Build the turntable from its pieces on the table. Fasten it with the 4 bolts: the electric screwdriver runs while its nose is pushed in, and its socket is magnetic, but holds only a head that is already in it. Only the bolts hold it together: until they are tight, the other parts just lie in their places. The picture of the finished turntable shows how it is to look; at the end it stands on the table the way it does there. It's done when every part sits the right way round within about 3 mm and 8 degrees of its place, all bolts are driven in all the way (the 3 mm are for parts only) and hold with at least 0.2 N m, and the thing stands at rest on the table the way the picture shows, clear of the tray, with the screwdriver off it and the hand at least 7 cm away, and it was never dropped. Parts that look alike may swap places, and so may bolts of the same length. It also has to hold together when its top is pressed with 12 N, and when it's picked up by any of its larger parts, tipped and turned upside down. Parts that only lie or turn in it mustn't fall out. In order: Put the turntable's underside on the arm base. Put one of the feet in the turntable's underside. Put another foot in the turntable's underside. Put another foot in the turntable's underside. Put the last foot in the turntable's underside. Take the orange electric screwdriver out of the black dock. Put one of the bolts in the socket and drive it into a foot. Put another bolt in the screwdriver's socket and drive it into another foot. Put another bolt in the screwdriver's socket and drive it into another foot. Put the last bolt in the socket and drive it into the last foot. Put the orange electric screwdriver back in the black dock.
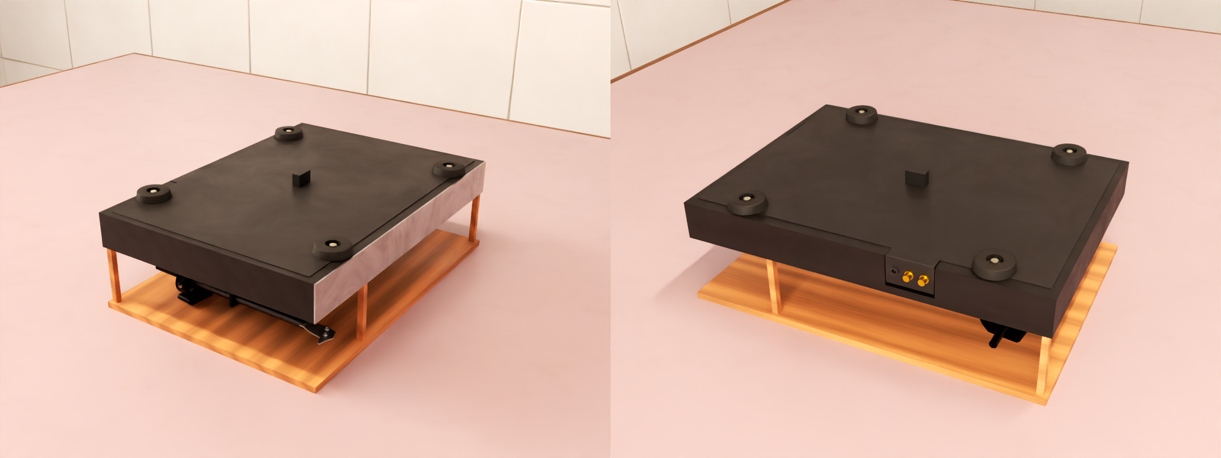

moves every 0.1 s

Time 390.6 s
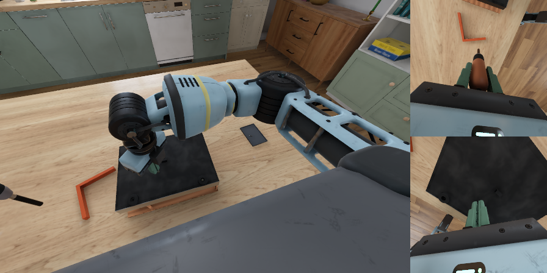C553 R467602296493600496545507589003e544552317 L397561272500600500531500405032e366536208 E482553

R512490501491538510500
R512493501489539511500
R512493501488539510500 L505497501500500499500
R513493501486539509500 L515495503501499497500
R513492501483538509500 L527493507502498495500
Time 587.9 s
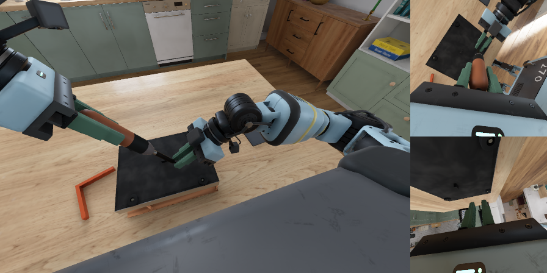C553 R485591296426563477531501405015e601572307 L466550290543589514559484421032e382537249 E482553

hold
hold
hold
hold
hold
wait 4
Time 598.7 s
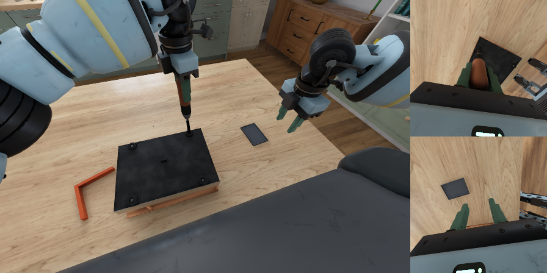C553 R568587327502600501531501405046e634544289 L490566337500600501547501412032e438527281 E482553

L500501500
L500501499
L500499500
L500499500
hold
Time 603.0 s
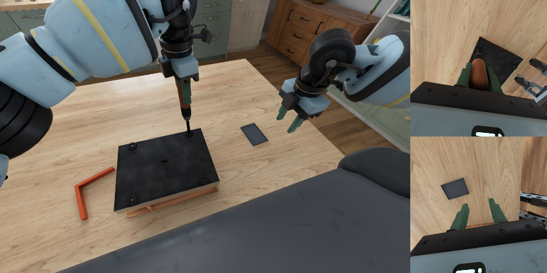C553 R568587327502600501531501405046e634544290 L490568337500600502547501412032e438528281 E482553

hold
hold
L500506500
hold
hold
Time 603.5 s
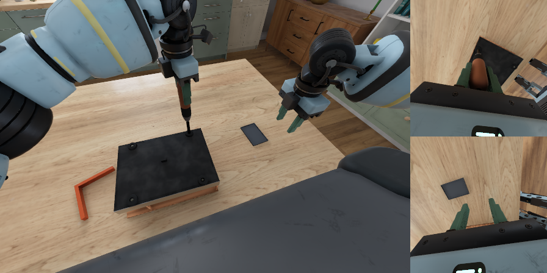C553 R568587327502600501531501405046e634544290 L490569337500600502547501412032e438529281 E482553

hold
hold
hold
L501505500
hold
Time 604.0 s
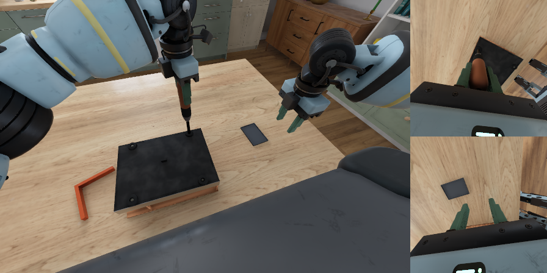C553 R568587327502600501531501405046e634544290 L490569337500600502547501412032e438529281 E482553

hold
hold
hold
hold
hold
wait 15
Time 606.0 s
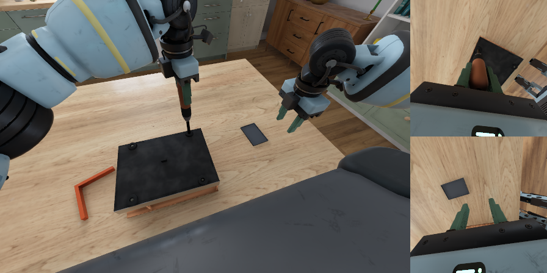C553 R568587327502600501531501405046e634544290 L490569337500600502547501412032e438529281 E482553

hold
hold
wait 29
L500504500
L500499500
L500492500
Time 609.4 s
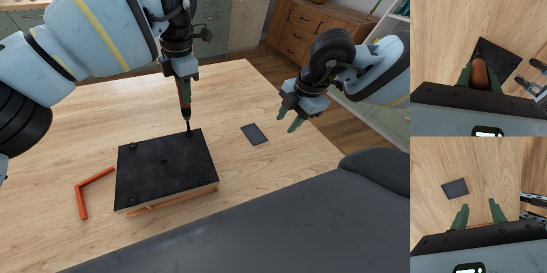C553 R568587327502600501531501405046e634544290 L490567337500600501547501412032e438528281 E482553

L501485499
L504478490
L508479472e487483495
L511486457e479481493
L512491450
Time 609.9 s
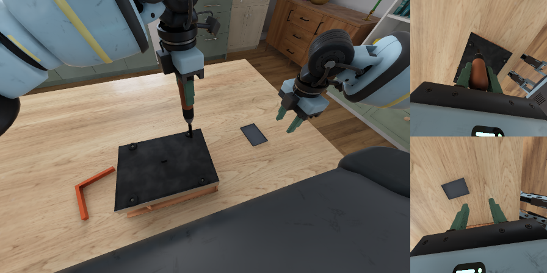C553 R568587328502600501531501405046e634544290 L494560324500600502547501412032e433522279 E482553

L513496448
L514496448
L514496448
L513496448e494492497
L510499455
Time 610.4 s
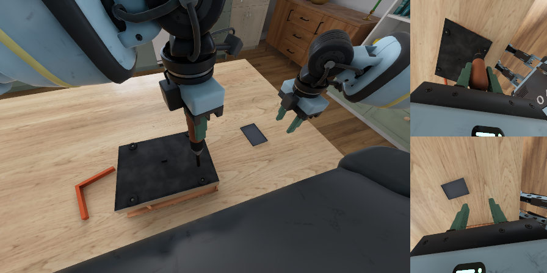C553 R568588328502600501531501405046e634545290 L501559296501600502546501411032e427520277 E482553

L507507470
L504512484
L502507494
hold
hold
hold
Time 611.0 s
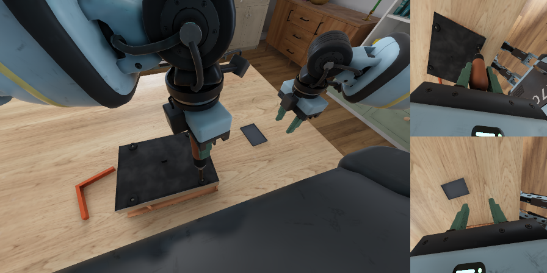C553 R568588328502600501531501405046e634545290 L502562290501600501547501412032e426520277 E482553

hold
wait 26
L500501500
L501505500
L501509501
L501510502
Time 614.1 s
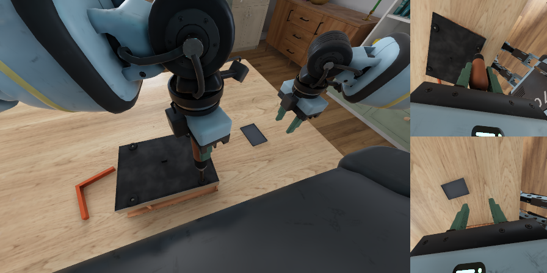C553 R568588328502600501531501405046e634545290 L502565290501600501547501412032e426522277 E482553

L501509502
L501505501
L501501500
L501500500
hold
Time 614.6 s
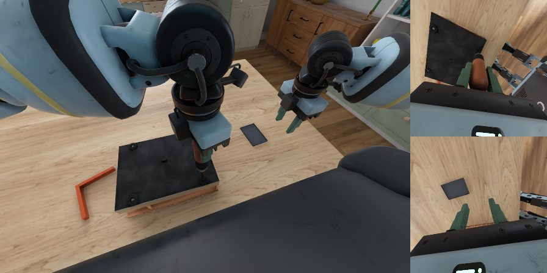C553 R568588328502600501531501405046e634545290 L503568291501600501547501412032e427523278 E482553

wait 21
L500500501
L500501501
L500501500
L500501500
L500502500
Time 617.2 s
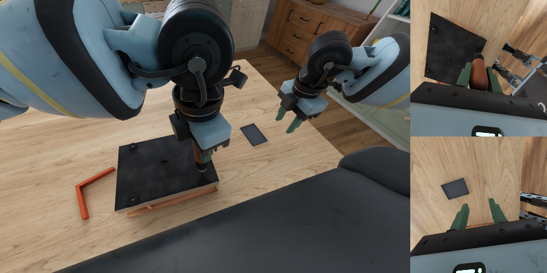C553 R568588328502600501531501405046e634545290 L503568291501600501547501411032e427524278 E482553

hold
L500500500
L500499500
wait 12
L500501500
L500503500
L500505500
hold
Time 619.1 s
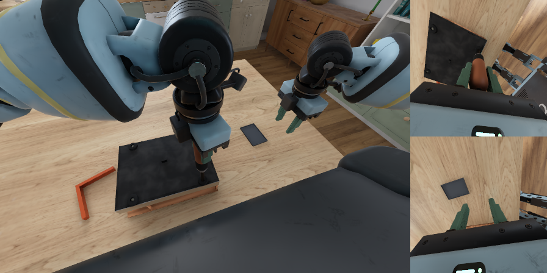C553 R568588328502600501531501405046e634545290 L503569291501600501547501412032e427524278 E482553

L500504500
hold
L500504500
hold
hold
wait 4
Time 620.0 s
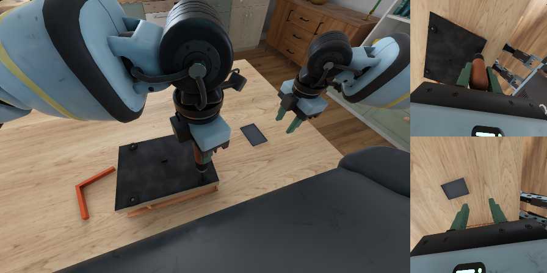C553 R568588328502600501531501405046e634545290 L503570291501600501547500412032e427525278 E482553

Le500509501
hold
hold
hold
hold
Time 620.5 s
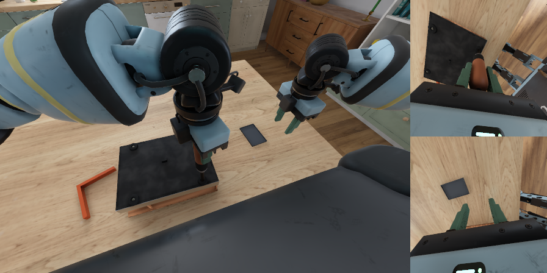C553 R568589328502600501531501405046e634545290 L503571292501600501547500412032e427528279 E482553

hold
hold
hold
hold
hold
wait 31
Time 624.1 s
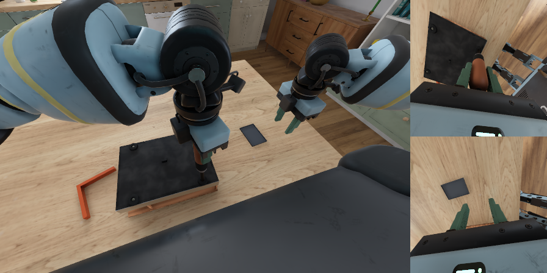C553 R568589328502600501531501405046e634545290 L503571292501600501547500412032e427528279 E482553

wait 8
L500501500
L500496500
L499489500
L499480501
L489477505e491482494
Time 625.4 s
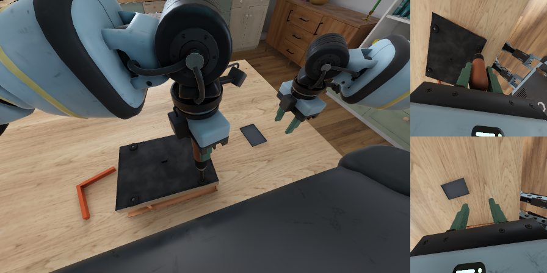C553 R568589328502600501531501405046e634545290 L502566292501600501547501412032e427525278 E482553

L471483512e476481488
Re500500500 L456491519
L451495523e464500485
Re500503501 L450499524
L451495524e470501485
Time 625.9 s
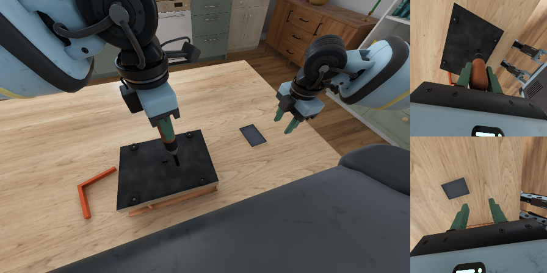C553 R568590329502600502531501405046e634545290 L481562302501600501547501412032e411523272 E482553

Re500503501 L451499522
L452494524e476494483
L451496524e480492483
Re500501500 L451499523
L453495523e485498488
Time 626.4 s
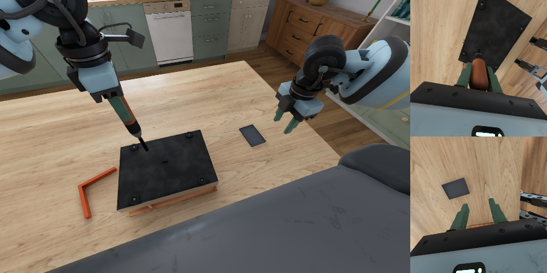C553 R568590329502600502531501405046e634545290 L454560315501600502547501412032e398522264 E482553

L453500520
L462494518
L475510510
L488512506
L496506502
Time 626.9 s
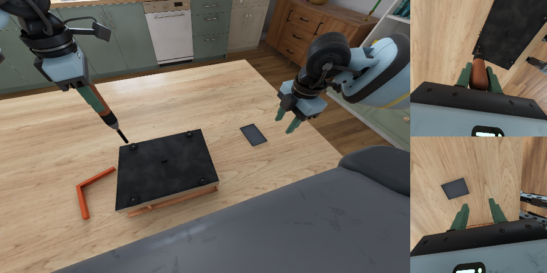C553 R568589328502600501531501405046e634544290 L437562322500600501547501412032e394523260 E482553

L500500500
hold
hold
hold
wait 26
L501500500
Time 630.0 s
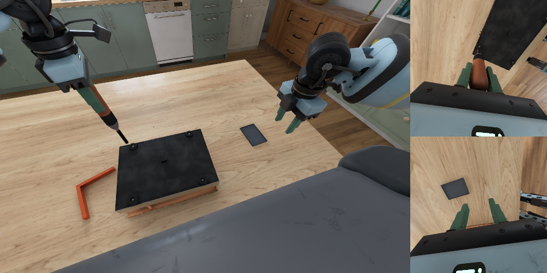C553 R568589328502600501531501405046e634544290 L437562322500600501547501412032e394523260 E482553

L502505500
L504510501
L505512501
L505511501
L503506500
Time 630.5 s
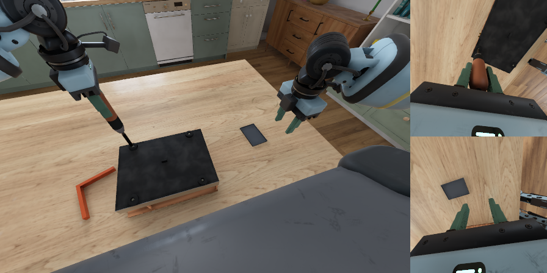C553 R568589328502600501531501405046e634544290 L439568323500600501547501412032e394526261 E482553

L502502500
hold
L501500500
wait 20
L499500499
hold
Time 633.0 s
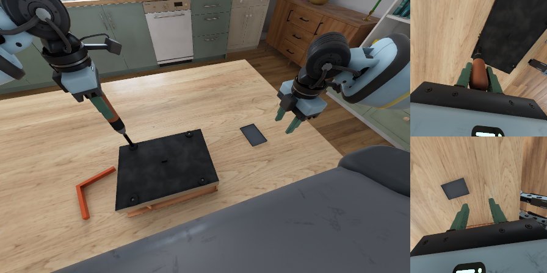C553 R568589328502600501531501405046e634544290 L440568323500600501547501412032e394526261 E482553

L499501500
hold
L500499500
hold
hold
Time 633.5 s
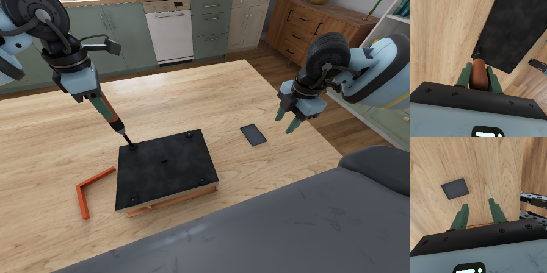C553 R568589328502600501531501405046e634544290 L439569323500600501547501412032e394526261 E482553

hold
hold
hold
hold
hold
hold
hold
hold
hold
hold
hold
hold
hold
hold
hold
L501498500
hold
L500498500
L500498500
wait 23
L500500500
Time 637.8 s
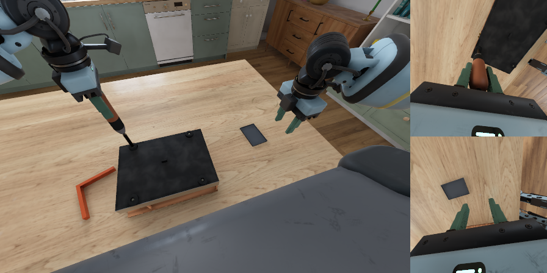C553 R568589328502600501531501405046e634544290 L440568323500600501547501412032e394526261 E482553

L500501501
hold
L500501500
hold
L500501500
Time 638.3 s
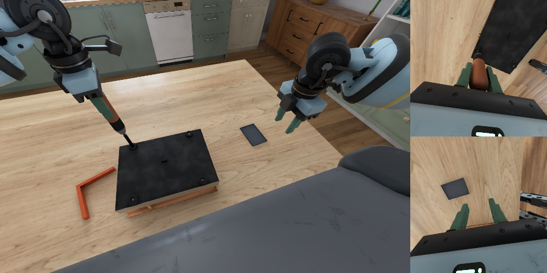C553 R568589328502600501531501405046e634544290 L439569323500600501547501412032e394527261 E482553

L500499500
hold
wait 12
L500502500
L500504500
L500506500
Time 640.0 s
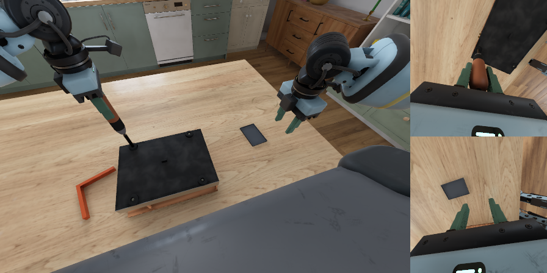C553 R568589328502600501531501405046e634544290 L439569323500600501547501412032e394527261 E482553

L500506500
hold
hold
L500504500
L500505500
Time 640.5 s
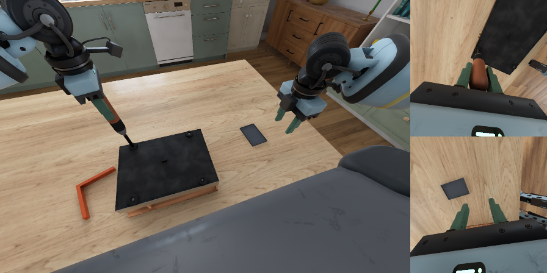C553 R568589328502600501531501405046e634544290 L439570323500600501548501412032e394527261 E482553

hold
hold
hold
hold
Le500513502
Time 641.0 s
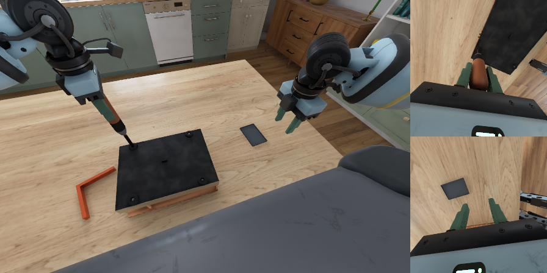C553 R568589328502600501531501405046e634544290 L439570323500600501547501412032e394527261 E482553

hold
hold
hold
hold
hold
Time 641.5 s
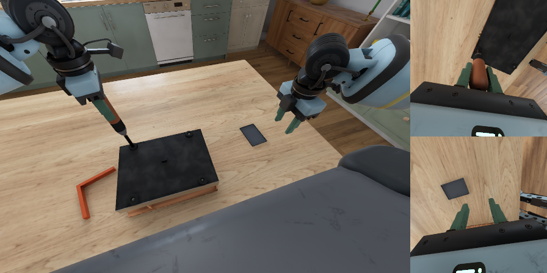C553 R568589328502600501531501405046e634544290 L439571323500600501547501412032e394530262 E482553

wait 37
L500501500
L500498500
L500493500
L499488500
L499478500
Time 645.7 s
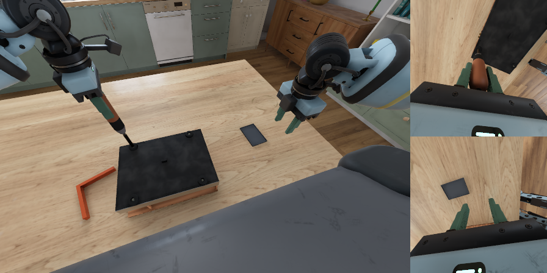C553 R568589328502600501531500405046e634544290 L439568323500600501547501412032e394529261 E482553

L500472499e504477499
L500472499
L500476500
L501486500e503490500
L500493500
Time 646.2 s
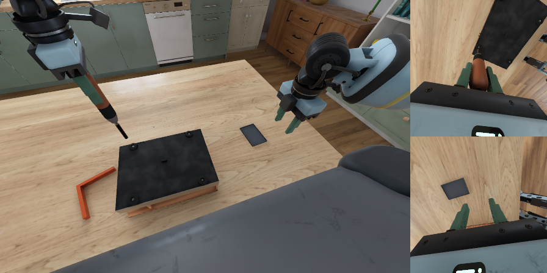C553 R568589328502600501531501405046e634544290 L439556323500600501547501412032e396520261 E482553

hold
hold
hold
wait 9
B500502500
B500505500
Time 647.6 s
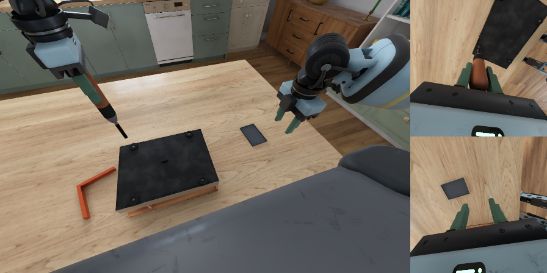C553 R568589328502600501531501405046e634544290 L439556323500600501547501412032e396520261 E482553

B499508500
B499511500
B499514500
L500499500 B498516500
B498519500
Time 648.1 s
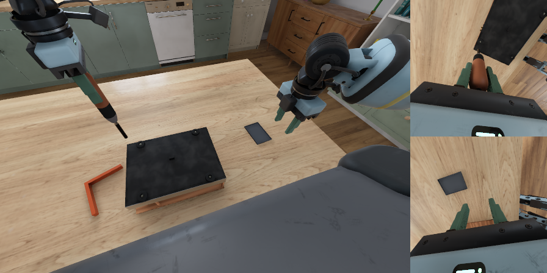C553 R568589328502600501531500405046e635544290 L439556323500600501547501412032e397520261 E482553

B498521499
B498523499
B497526500
B497528500
B497530500
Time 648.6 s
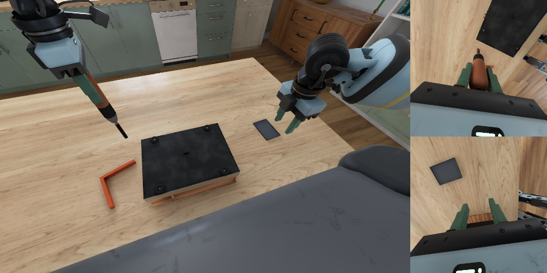C553 R568589328502600501531501405046e635544291 L439556323500600501547501412032e398520262 E482553

B497531500
B497533499
B497535499
B497536500
B497537500
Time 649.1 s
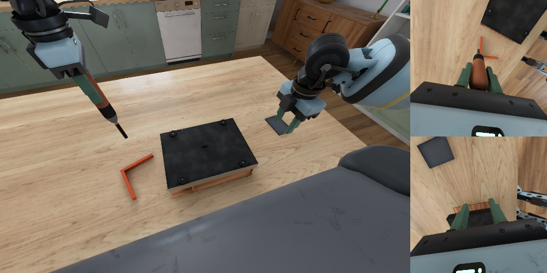C553 R568589328502600501531501405046e636544291 L439556323500600501547501412032e398520262 E482553

B496538499
B496539499
B496540500
B496540500
B496540500
